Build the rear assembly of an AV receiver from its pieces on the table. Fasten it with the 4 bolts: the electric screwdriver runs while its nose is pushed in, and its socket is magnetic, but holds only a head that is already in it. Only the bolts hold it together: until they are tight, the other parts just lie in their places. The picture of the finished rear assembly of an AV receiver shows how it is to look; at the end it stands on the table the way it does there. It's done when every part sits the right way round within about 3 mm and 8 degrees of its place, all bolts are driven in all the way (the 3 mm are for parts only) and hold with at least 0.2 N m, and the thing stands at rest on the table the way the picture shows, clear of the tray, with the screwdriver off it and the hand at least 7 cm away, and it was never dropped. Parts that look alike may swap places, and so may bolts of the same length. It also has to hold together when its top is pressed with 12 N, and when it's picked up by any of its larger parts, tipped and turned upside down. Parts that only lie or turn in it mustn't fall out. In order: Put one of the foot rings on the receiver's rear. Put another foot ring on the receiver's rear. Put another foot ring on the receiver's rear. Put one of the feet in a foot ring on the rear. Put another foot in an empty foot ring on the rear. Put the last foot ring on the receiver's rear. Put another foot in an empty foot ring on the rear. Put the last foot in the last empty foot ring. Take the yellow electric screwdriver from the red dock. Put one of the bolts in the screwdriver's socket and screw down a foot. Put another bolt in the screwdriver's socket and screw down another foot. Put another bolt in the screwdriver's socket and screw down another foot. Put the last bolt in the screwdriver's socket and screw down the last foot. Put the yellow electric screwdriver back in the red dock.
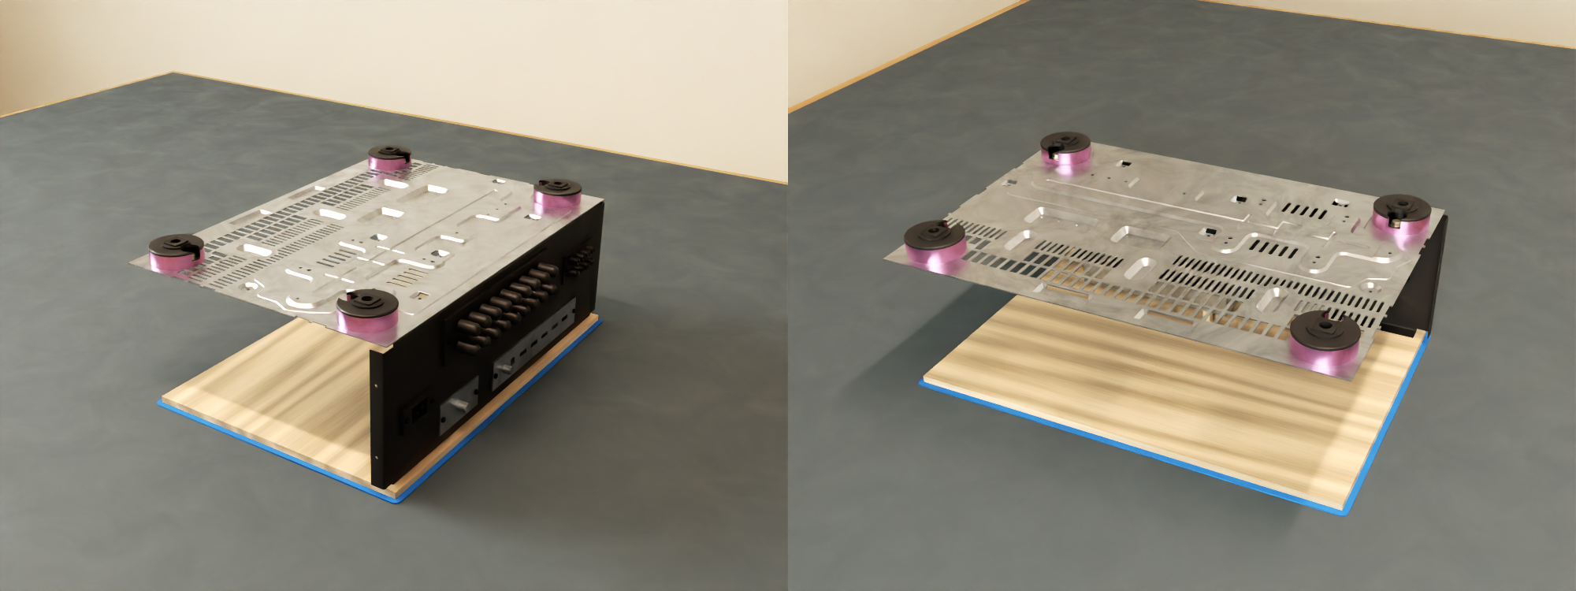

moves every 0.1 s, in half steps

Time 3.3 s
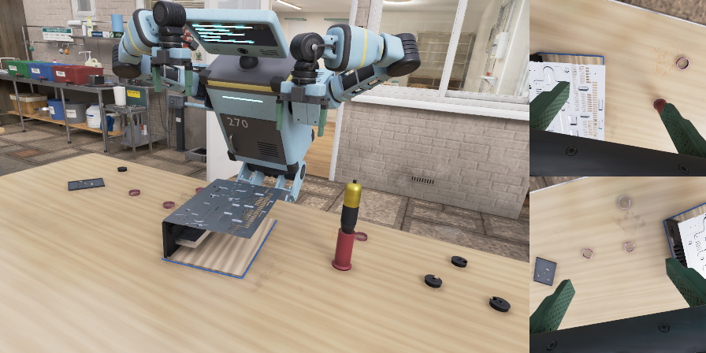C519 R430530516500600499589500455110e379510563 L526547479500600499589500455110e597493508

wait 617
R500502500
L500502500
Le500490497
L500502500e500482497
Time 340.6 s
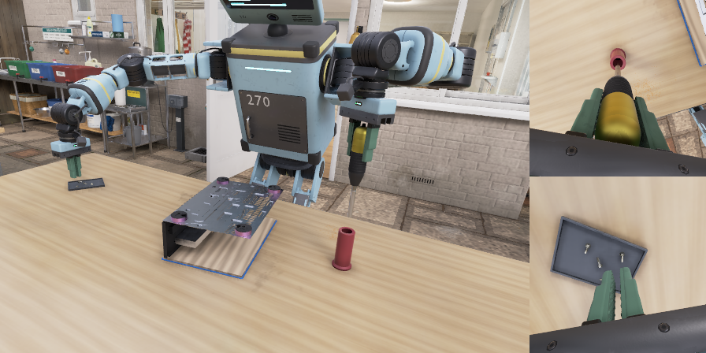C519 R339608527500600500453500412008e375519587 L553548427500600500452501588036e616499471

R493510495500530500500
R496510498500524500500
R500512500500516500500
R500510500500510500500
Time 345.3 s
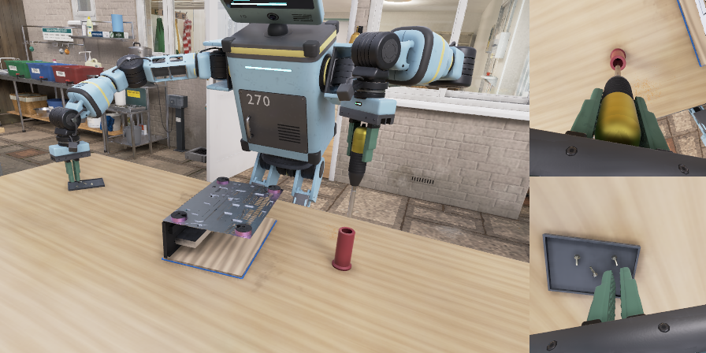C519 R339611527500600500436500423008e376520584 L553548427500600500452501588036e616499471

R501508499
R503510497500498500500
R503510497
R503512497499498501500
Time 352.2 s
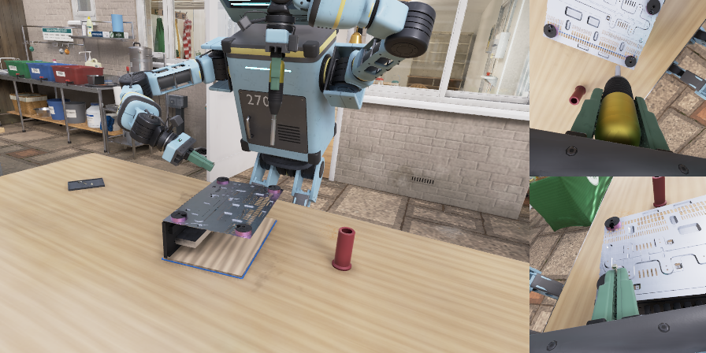C519 R468576481589543489483509402002e388532557 L506517466500600500518500598036e582480463

R600474467488496476500 L469504526500512500500
R596474471488496476500 L475510523500510500500
R590476474488498478500 L479514519500508500500e483498499
R580476477491500481500e542528469 L487516512500508500500
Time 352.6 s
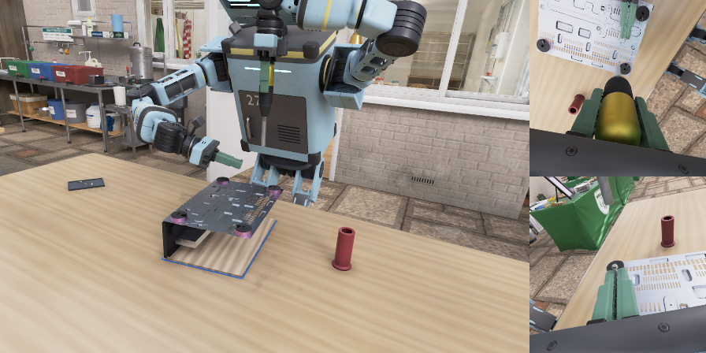C519 R489571474596527488487503401002e397542548 L501521471500600500525500597036e577480462

R564478484492500486500 L493516507500506500500
R547478489492500488500 L496514504499504501500
R533490497496500493500 L499516501500502500500
R516490496499500496500
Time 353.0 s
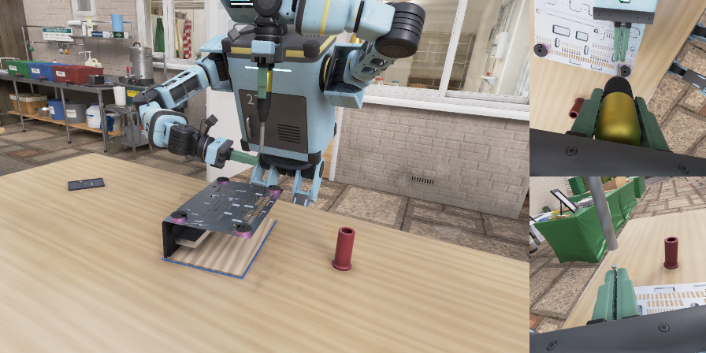C519 R498567472597519487487500401002e404545544 L500524471500600499528501596036e576481462

hold
hold
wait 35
L499502501
L493510504
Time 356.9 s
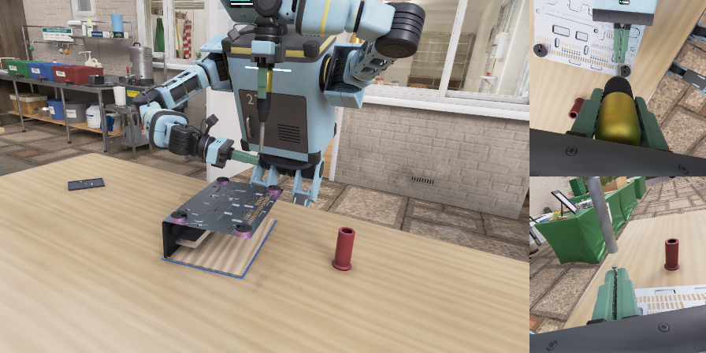C519 R498567472597519488488500401002e404545543 L500524471500600499527501596036e576481462

L488514505
L490510504
R500498500 L496506501
L500504500
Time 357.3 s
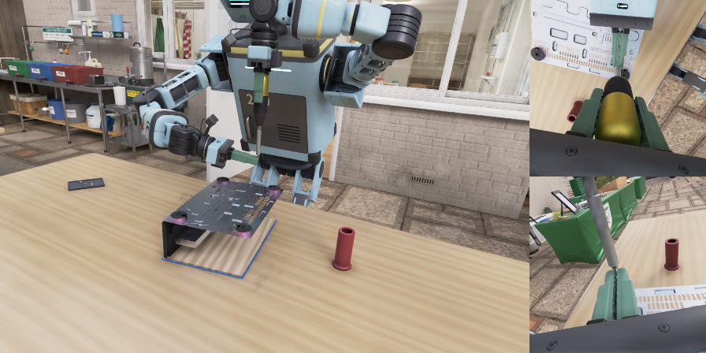C519 R498567472597519488488500401002e404545543 L498527472500600499528501596036e574482461

L503504500
L503502500
L503502500499496499500
L501502501499482499500
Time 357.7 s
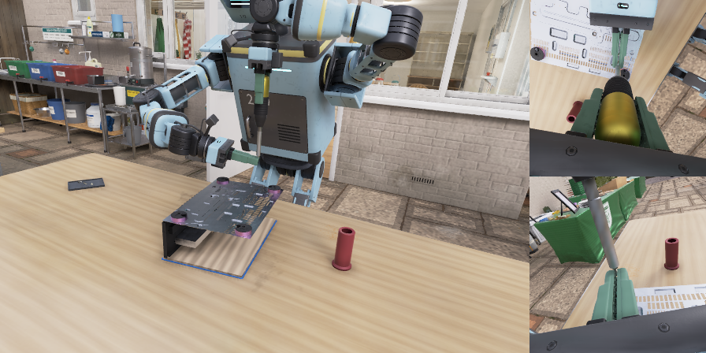C519 R498567472597519488488500401002e404545543 L498527472500600499526501596036e574482461

L500500500500468500500
L500500500500464500500
L500500500500464500500
L500500500500466500500
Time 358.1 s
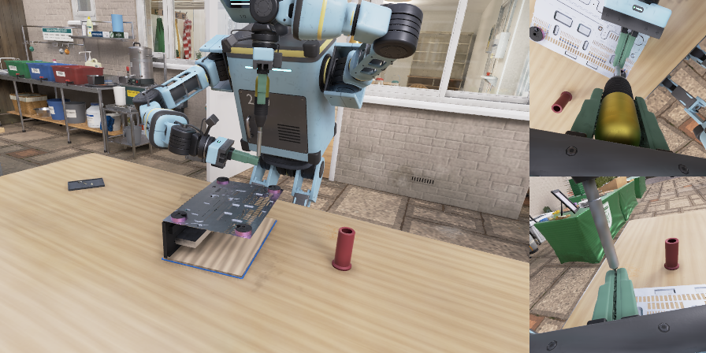C519 R499567472597519488488500401001e404545543 L498527472500600499501501600036e575481462

L500500500500464500500
L500502500500464500500
L500502500499466499500
L500500500499466499500
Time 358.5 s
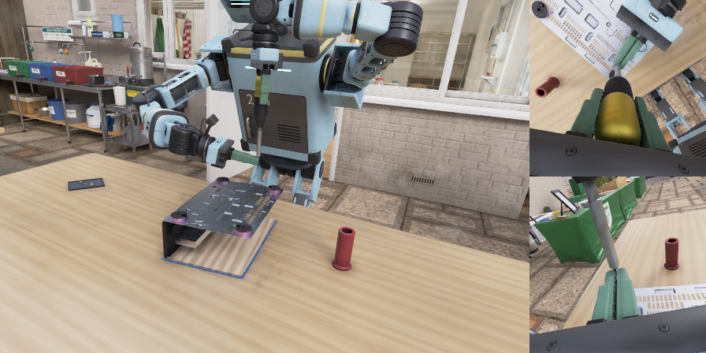C519 R498567472597519488488500401002e404545543 L498527472500600499475501597036e575480462

L500500500500464500500e501488504
L500500500500464500500
L500500500500464500500
L500504500500464500500
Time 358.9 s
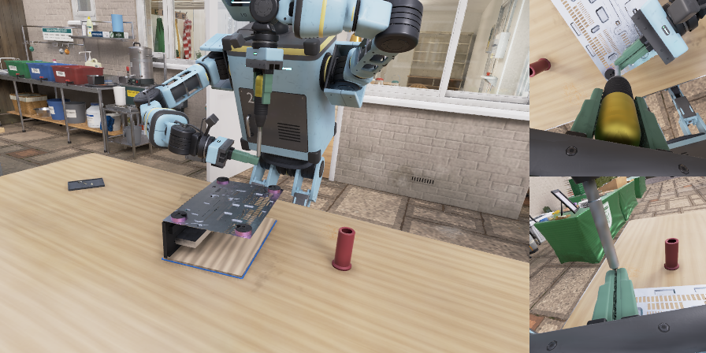C519 R498567472597519488488500401001e405545543 L498527472500600499453501588036e575478463

L500500500499464499500
L500500500499466499500
L500500500500472500500
L500502500500488500500
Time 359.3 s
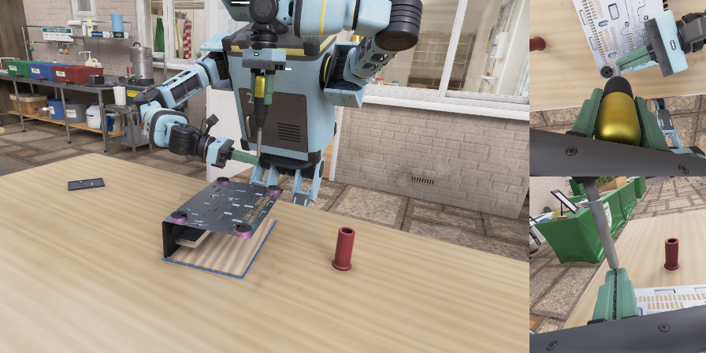C519 R499567472597519488488500401001e405545543 L498527472500600500430500571036e575477463

L500502500499502501500
L501500501
L500498500
L500498500
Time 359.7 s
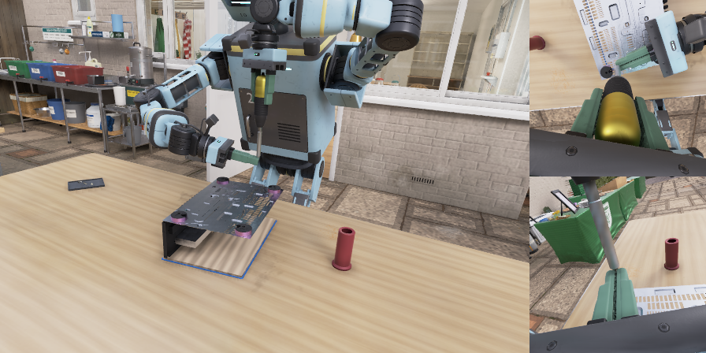C519 R498567472597519488488500401001e405545543 L498527472500600499431500572036e575477463

hold
hold
hold
hold
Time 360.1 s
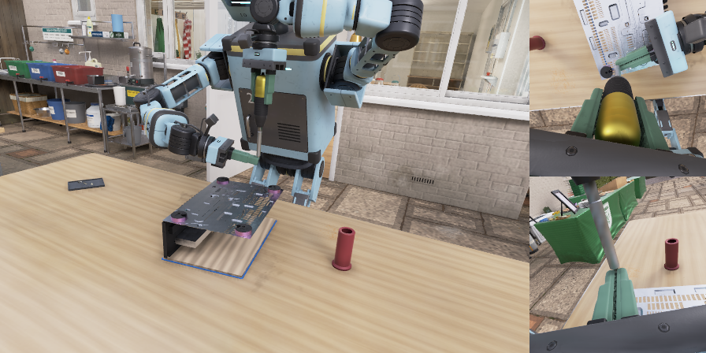C519 R498567472597519488488500401001e405545543 L498527472500600499431500572036e575477463

hold
hold
hold
L500498500
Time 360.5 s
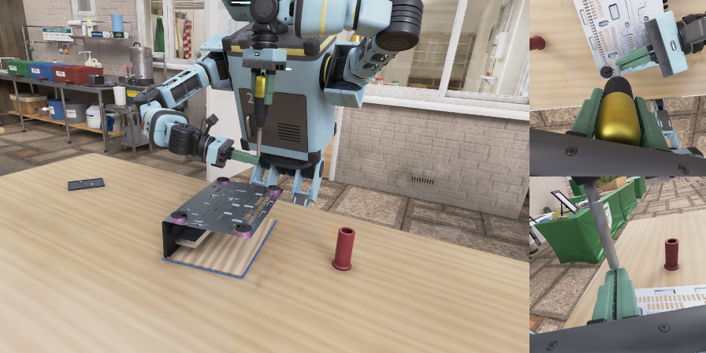C519 R498567472597519488488500401002e405545543 L498527472500600499431500572036e575477463

L500496500
L500494500
hold
hold
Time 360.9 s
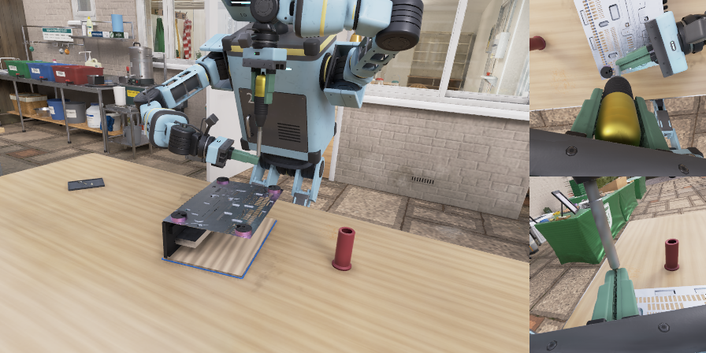C519 R498566472597519488488500401002e405545544 L498527472500600499431500572036e575477463

hold
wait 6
L500498500499498499500
L500502500500492497500
hold
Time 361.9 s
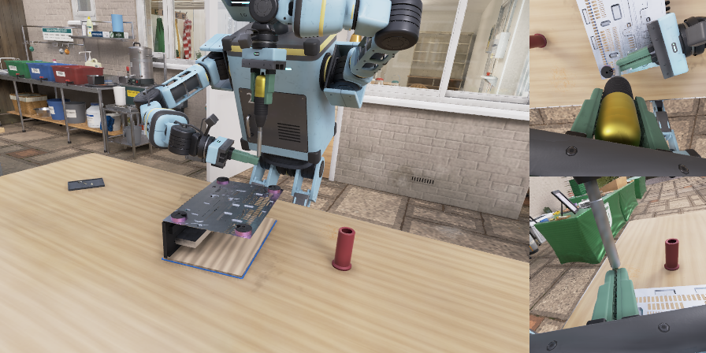C519 R498567472597519488488500401002e405545544 L498527472501600499428501570036e575477463

L501500501500502500500
L503500500500512500500
L504500502500514500500e504498502
L503500500500508500500
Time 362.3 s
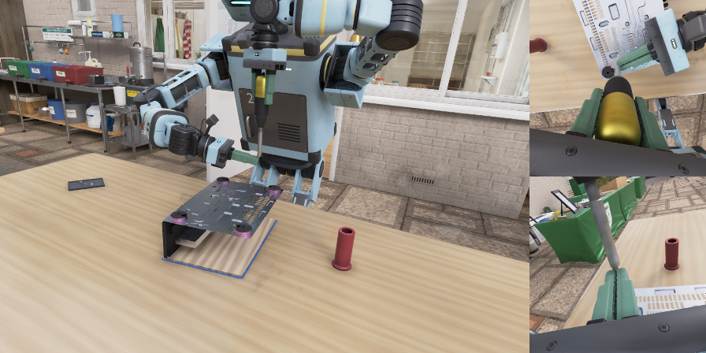C519 R499567472597519488488500401002e404545543 L499527472500600499433501575036e575477463

L500502500500498500500
L496500498500492500500
L497500500
L499498501
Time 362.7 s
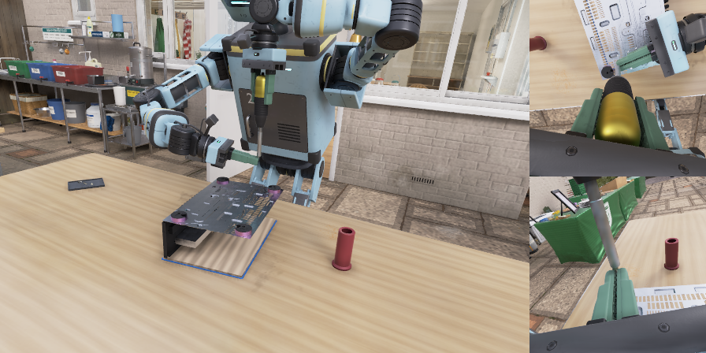C519 R498567472597519488488500401002e404545543 L498527472501600499431501572036e575476463

hold
hold
hold
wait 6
L500500500500496500500
